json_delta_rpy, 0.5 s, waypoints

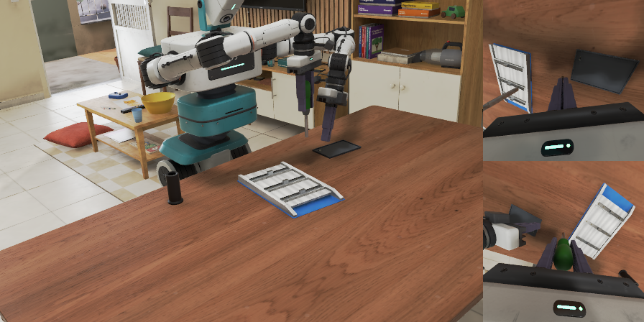R 421 71 220, 1 0 -100, 21 -98 0, 35. L 403 183 74, 8 -35 -93, -16 92 -36, 2. Base. Camera 1553 -1097 722, -73 57 -39, 64 77 -7

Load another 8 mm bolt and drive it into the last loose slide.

{"right": {"position": {"x": -0.5, "y": -0.4, "z": 0.7}, "grip": 0.00}, "left": {"position": {"x": 2.0, "y": -18.9, "z": 12.7}, "rotation": {"roll": -17.8, "pitch": 15.7, "yaw": 24.3}, "grip": 0.00}, "base": {"forward": -0.1, "left": 0.0, "turn_left": 0.0}}
